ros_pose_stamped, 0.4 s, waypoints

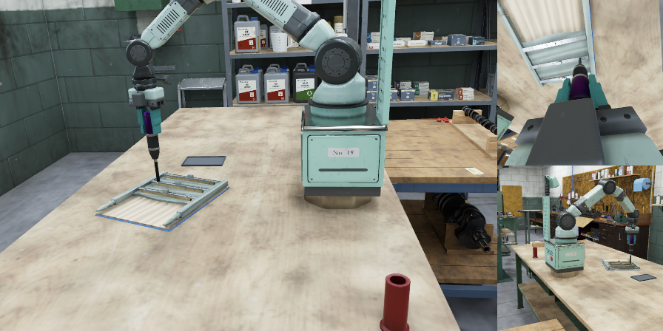R 545 -36 956, -1 0 -100, 94 -35 -1, 34. Camera 81 1213 1284, 13 -93 -33, -99 -12 -5
pose: {position: {x: 0.5447, y: -0.0358, z: 0.9561}, orientation: {x: -0.820, y: -0.572, z: 0.005, w: 0.001}}
gripper: {position: 0.0340}

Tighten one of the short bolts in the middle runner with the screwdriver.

pose: {position: {x: 0.5442, y: -0.0357, z: 0.9503}, orientation: {x: -0.822, y: -0.569, z: 0.001, w: 0.001}}
gripper: {position: 0.0002}
